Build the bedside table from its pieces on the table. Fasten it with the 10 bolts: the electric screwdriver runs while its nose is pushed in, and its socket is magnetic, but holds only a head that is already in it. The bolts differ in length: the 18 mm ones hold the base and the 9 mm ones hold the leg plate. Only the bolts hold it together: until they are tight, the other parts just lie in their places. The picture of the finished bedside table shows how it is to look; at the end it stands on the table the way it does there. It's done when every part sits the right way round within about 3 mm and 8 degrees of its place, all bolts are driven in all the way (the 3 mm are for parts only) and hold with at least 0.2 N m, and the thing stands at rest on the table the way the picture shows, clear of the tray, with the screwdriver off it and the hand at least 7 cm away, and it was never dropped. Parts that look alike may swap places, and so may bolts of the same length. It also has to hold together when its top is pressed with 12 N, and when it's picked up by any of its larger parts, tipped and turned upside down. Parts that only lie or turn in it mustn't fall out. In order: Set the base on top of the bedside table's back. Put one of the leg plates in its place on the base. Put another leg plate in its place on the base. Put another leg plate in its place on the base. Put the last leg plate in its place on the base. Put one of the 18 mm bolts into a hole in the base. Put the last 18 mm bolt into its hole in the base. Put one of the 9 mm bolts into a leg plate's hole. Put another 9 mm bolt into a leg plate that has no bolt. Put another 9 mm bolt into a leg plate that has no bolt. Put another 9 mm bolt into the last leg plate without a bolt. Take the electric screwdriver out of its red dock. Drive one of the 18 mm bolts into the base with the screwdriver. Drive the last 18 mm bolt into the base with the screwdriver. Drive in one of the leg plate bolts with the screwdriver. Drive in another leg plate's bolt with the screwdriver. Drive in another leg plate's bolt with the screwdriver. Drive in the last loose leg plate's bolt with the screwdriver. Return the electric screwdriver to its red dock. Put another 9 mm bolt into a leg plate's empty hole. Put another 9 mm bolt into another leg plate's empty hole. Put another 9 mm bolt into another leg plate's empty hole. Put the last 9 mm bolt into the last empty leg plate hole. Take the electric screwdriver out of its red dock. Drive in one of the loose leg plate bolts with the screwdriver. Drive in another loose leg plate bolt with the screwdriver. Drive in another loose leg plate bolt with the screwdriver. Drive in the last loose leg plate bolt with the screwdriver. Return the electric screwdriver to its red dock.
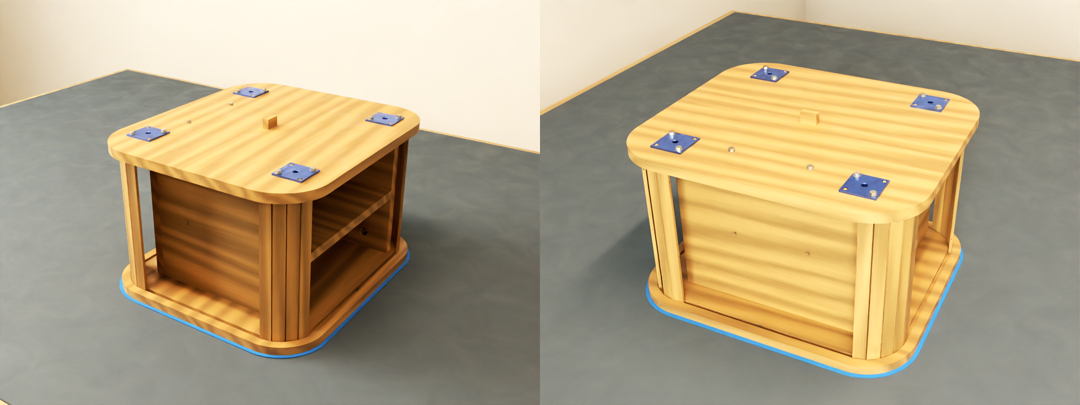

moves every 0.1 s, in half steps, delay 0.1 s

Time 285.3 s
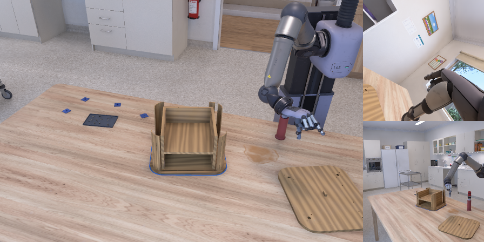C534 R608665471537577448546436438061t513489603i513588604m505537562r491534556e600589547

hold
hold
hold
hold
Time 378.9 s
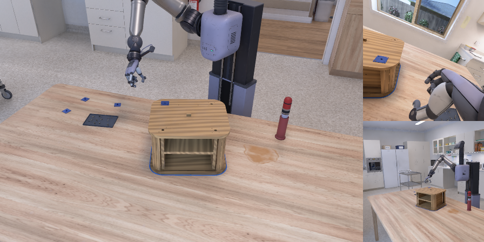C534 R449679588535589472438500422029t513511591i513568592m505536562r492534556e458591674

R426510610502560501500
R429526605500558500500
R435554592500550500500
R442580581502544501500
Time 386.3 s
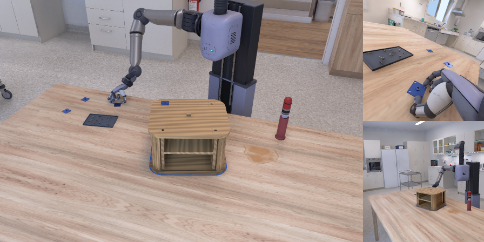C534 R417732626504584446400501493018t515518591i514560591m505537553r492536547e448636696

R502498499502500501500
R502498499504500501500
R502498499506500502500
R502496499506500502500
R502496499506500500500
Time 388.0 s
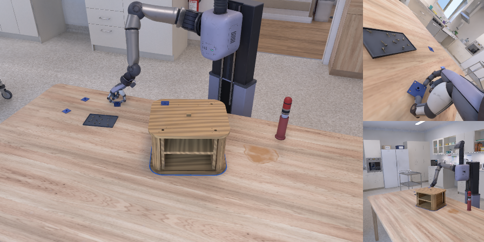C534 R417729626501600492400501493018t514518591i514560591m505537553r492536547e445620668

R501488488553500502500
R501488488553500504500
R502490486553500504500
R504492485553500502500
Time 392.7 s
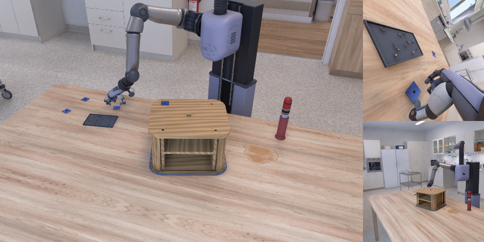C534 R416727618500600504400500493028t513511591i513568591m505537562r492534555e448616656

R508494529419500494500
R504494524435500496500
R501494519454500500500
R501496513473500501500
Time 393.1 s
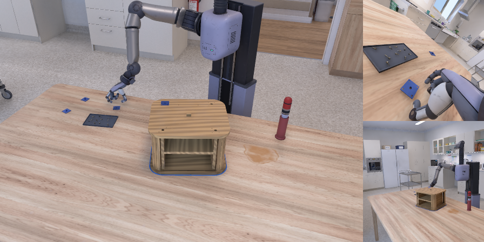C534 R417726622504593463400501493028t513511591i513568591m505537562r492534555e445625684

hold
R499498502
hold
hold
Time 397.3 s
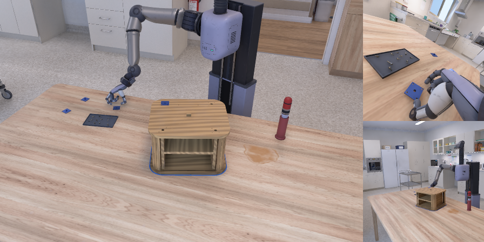C534 R417729616504589455400501493027t513512591i513567591m505537562r492534555e445629682

R503514482
R503512490
R501510496
R502510501
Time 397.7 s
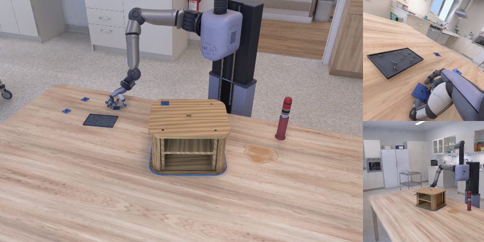C534 R417731615504589455400500493027t513512591i513567591m505537562r492534555e444631678

R502506501
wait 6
R502502499
R501496498
R501494498t500502500i500499500
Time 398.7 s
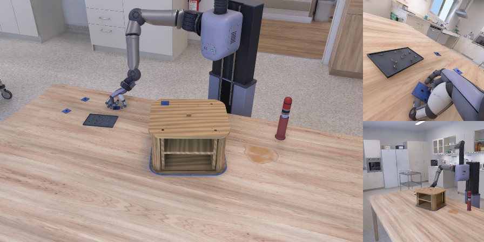C534 R417731615504589455400500493027t513512591i513567591m505537562r492534555e444631678

Rt500503500i500497500m500500499
R502494499t500506499i501494499m500500497r500500497
Rt501506499i501494499
Ri501495499m500500497
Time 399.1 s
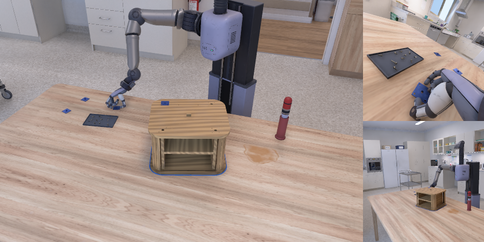C534 R417731614504589455400500493020t513517590i514562591m505537560r492534553e444631678

Rt500504499i500497499m500500497r500500498
Rt500502500i500498500r500500498
Rt500503499i500497499m500500497r500500498
Rt500504499i500495499r500500498
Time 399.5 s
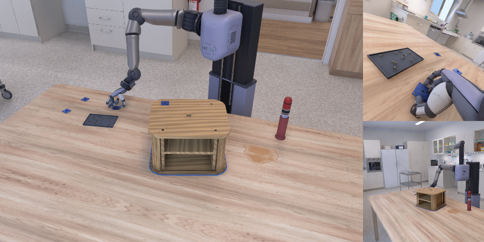C534 R417731614504589455400500493018t514518590i514561591m505537557r492534551e444631678

Rt501505499i501495499m500500498r500500498
Rm500500498r500501498
Rt500506499i501494499r500501498
R502498501m500501498
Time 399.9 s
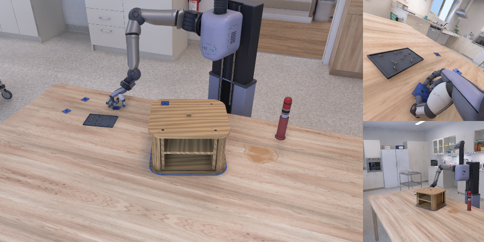C534 R417731614504589455400500493018t514518590i514560591m505537554r492535548e444631678

R502496501r500501499
R502496501
R502492501r500501499
R501488498
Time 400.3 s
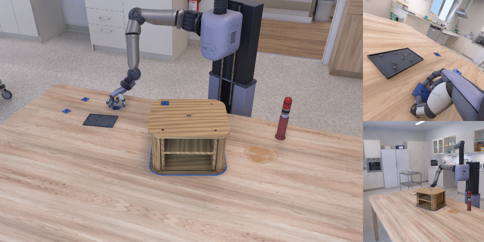C534 R417730615504589455400500493018t514518591i514560591m505538553r492536547e444630679

R501484498
R501482498
R501482498
R502484499
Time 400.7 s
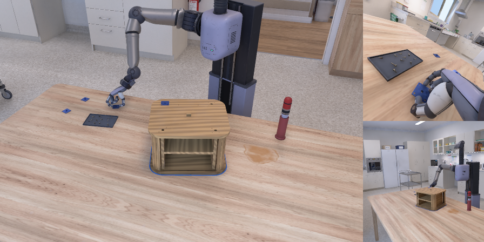C534 R417728614504589455400500493018t514518591i514560591m505538553r492536547e444629679

hold
hold
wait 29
R500492500
R500484500
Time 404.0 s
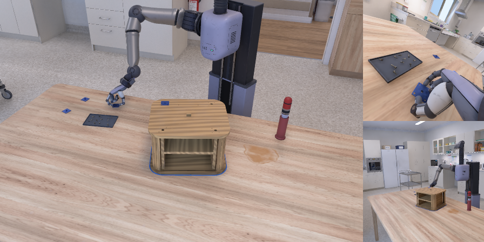C534 R417727614504589455400500493018t514518591i514560591m505538553r492536547e444628680

R507470496500498500500
R519458491499494502500
R537442479500486500500
R554430471500480500500
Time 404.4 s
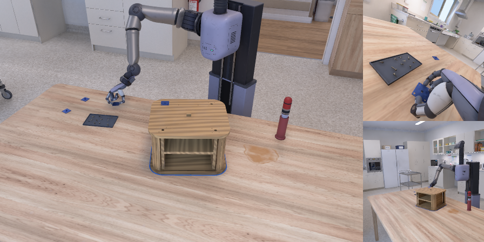C534 R418722614504589455400500491018t514518591i514560591m505538553r492536547e445624682

R567416463500474500500e514444516
R574410458500470500500
R576406457500468500500
R579404454500468500500
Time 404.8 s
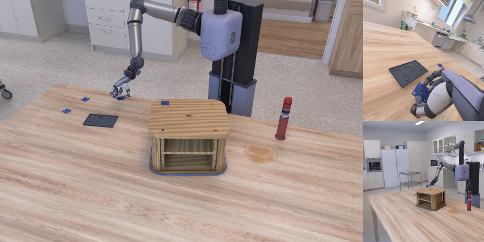C534 R430708607511589456403500476018t514518591i514560591m505538553r492536547e447614683

R578406453500468500500
R578406453500468500500
R575406455500468500500
R577406455500468500500
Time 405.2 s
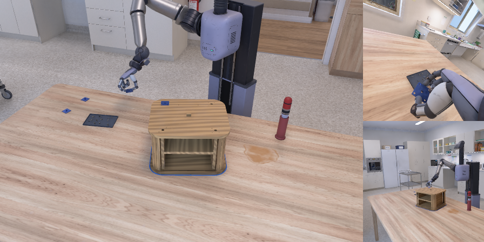C534 R442693600518589459409500459018t514518591i514560591m505538553r492536547e452602681

R582414452500468500500
R589422448500466500500
R595440442500462500500
R601460437500458500500t501506498
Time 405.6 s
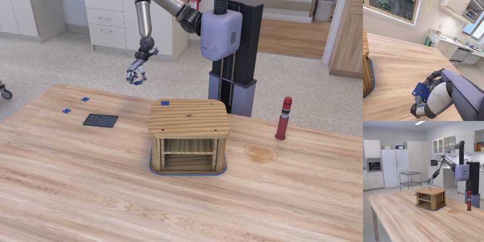C534 R454682594524589462416500446018t514518591i514560591m505538553r492536547e459590676

R606478432500456500500
R611490431501456498500
R613496430501456498500
R613500432500454500500
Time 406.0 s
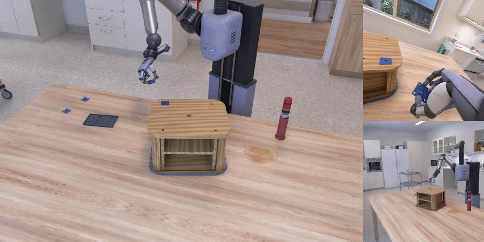C534 R470678584532589469431500428018t514519591i514560591m505538553r492536547e462587665

R613502432500454500500
R613504432500454500500
R613502432498456499500
R611502431498456499500
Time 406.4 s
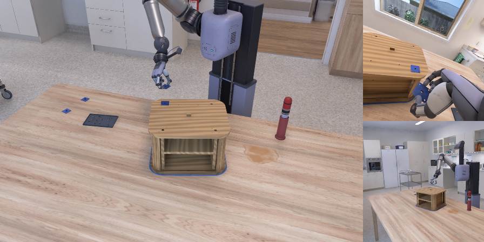C534 R490679572539590480454500411018t514519591i514560591m505538553r492536547e465587652

R613500432498456499500t500506499
R613500430501454498500
R613498430501456498500
R610498433500456500500
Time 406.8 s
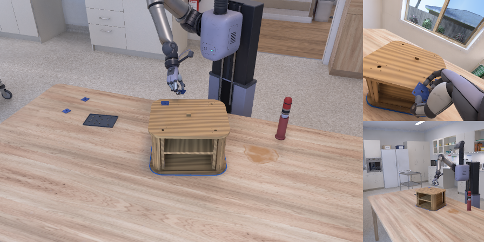C534 R508679562544589490477501403018t514519591i514560591m505538553r492536547e472589639

R599498443498462499500
R586500453498466499500
R565500466498474499500
R546500476500482500500
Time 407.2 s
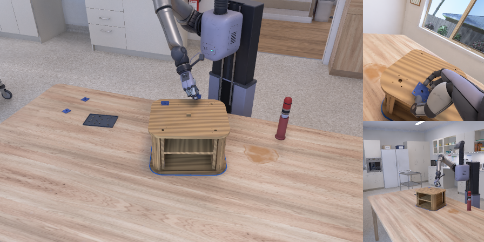C534 R521679554545589498494500400018t514519591i514560591m505538553r492536547e478592629

R529500485500490500500
hold
hold
hold
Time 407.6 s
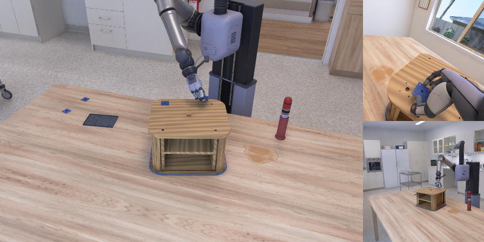C534 R525679552545589500500500400018t514519591i514560591m505538553r492536547e481592627

hold
Rt499505498
hold
hold
hold
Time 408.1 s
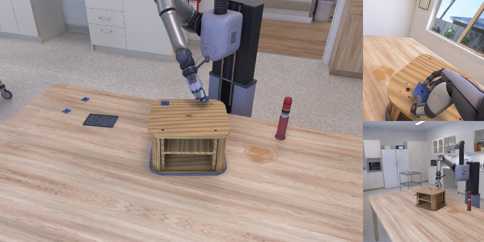C534 R525679552545589500500500400018t514519591i514560591m505538553r492536547e481592627

hold
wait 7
Rt501506498
hold
hold
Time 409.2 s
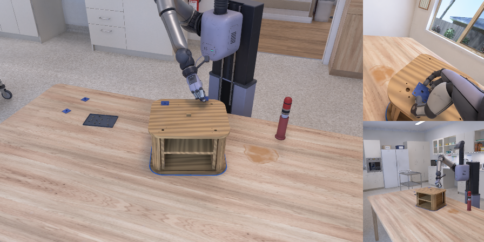C534 R525679552545589500500500400018t514519591i514560591m505538553r492536547e481592627

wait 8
R504500499
R508502500
R516504500499500504500
R525508501
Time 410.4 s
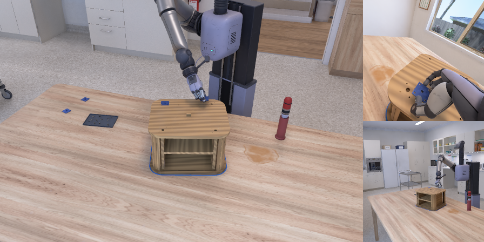C534 R526679552545589500500500400018t514519591i514560592m505538553r492536547e481592626

R534510499500500508500
R538514496500500508500
R536516498500500508500t500505499
R530516498
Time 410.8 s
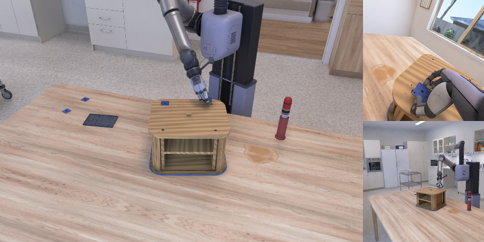C534 R530681552541591500500500400018t514519591i514560592m505538553r492536547e486592623

R519514499
R510512501499500502500i501494497
R504508501
Rt500506498
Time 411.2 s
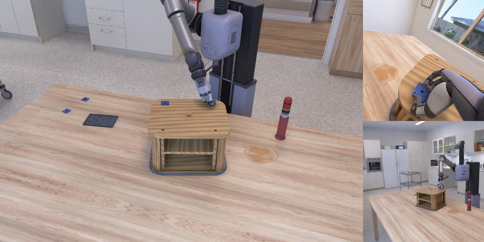C534 R533684551540592500500500400018t514518591i514560591m505538553r492536547e488593622

Ri501495498
hold
hold
hold
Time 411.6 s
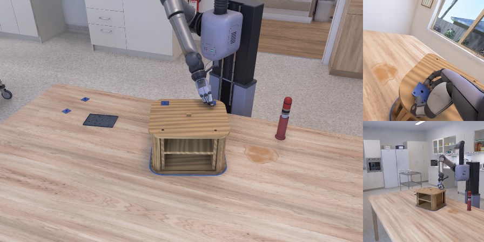C534 R533684552540592500500500400018t514518591i515560591m505538553r492536547e488593622

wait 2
R500500500
hold
R501502498
hold
R502502499
hold
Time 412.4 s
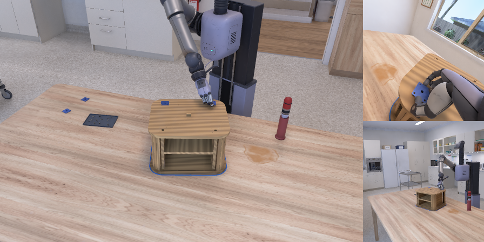C534 R533684551540592500500500400018t514518591i515560591m505538553r492536547e488593621

R504500501
R503502503
hold
R501502504
R499502504
hold
R498502499
hold
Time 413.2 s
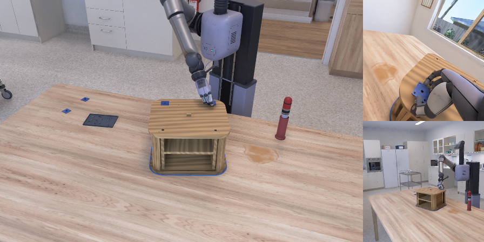C534 R533684552540592500500499400018t514519591i515560591m505538553r492536547e488593622

R501500498
R502502499i500495499
R502502499500496500500
hold
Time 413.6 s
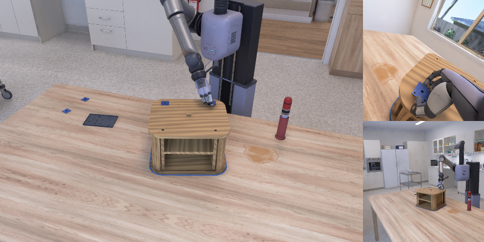C534 R533684552540592500500500400018t514518591i514560591m505538553r492536547e488593622

R501502498500504500500
R500502500500508500500
R500502500500506500500
R502502499500500500500
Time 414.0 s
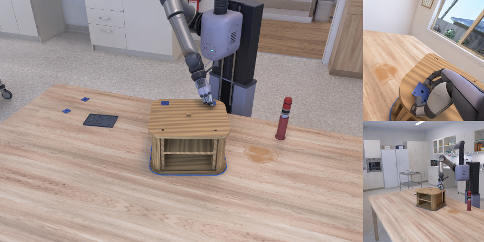C534 R533684552540592499499499400018t514518591i514560591m505538553r492536547e488593622

hold
hold
hold
hold
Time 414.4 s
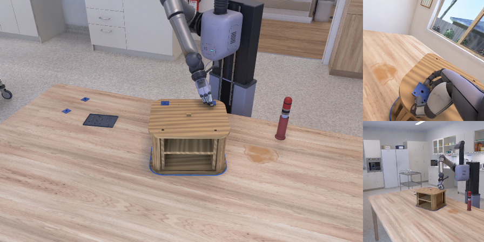C534 R533684552540592499500499400018t514518591i514560591m505538553r492536547e488593621

R500502500
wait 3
R498502499
hold
R501502498
R502502501
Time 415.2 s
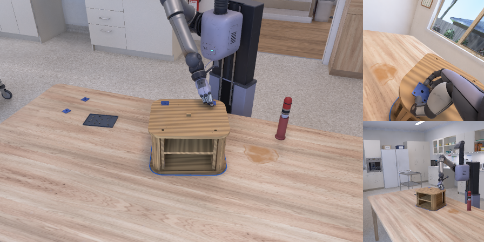C534 R533684551540592499500499400018t514518591i514560591m505538553r492536547e488593622

hold
R503502503
hold
R503502505
R500502506
R498502506
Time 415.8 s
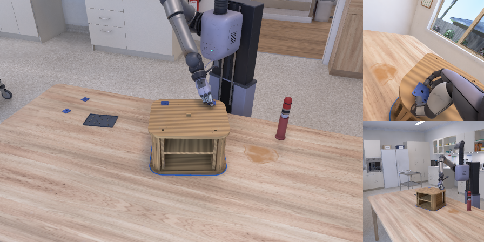C534 R533684552539592499500499400018t514519591i514560591m505538553r492536547e487593622

hold
R498500501i501493498
R496500499
hold
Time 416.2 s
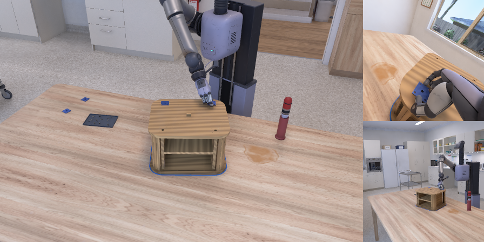C534 R533685552540592499500499400017t514519591i514561591m505538553r492536547e487593622

R497500497
R499500498i501494498
R501502498
R500502500500496500500
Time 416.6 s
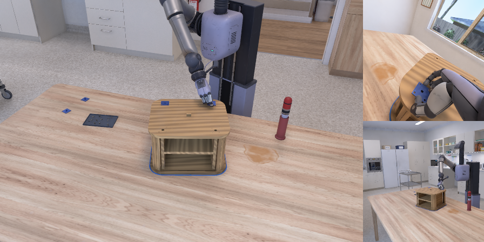C534 R533685552540592499500499400017t514519591i514560591m505538553r492536547e487594622

R500500500500494500500
R500500500500498500500
R500500500500508500500
R500502500t499506498
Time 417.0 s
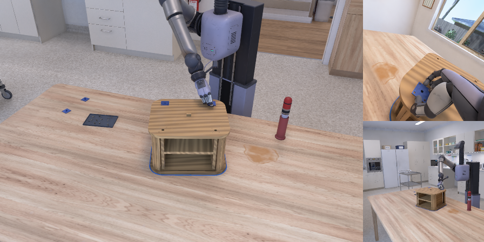C534 R533685552540592500501499400017t514519591i514560591m505538553r492536547e487594622

R500502500500502500500
hold
hold
hold
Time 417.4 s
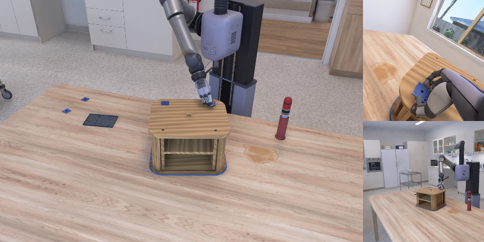C534 R533685552540592499500499400017t514519591i514560591m505538553r492536547e487594621

hold
hold
hold
Rt500506498e511496499
Rt500505499i500496499
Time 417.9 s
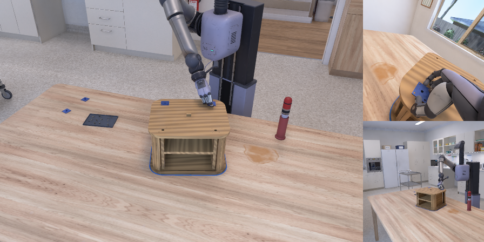C534 R533685552540592499500499400018t514519591i514560591m505538553r492536547e487594621

Rt500502500i500498500
Rt500499500i500501500
Rt500498500i500502500
Rt499496500i499504500
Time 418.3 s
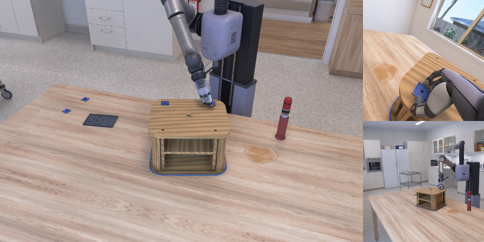C534 R533685552540592499500499400018t514518591i515560591m505538553r492536547e488593621

Rt499495500i500505500
Rt498493500i499508500m500499504r500499504
Rt498493500i499507500m500498506r500498505
Rt497494500i498506500m500499507r500498507
